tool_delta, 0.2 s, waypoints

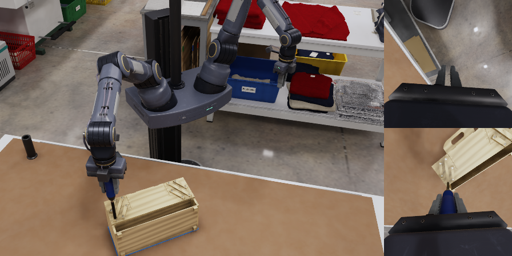R -244 887 813, 0 100 0, 100 0 -10, 30. L 417 873 1445, -1 100 0, 67 1 74, 11. Base. Camera 1186, 1 62 79, 100 -2 0

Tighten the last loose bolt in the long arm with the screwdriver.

R501501506500500500471 L500500500
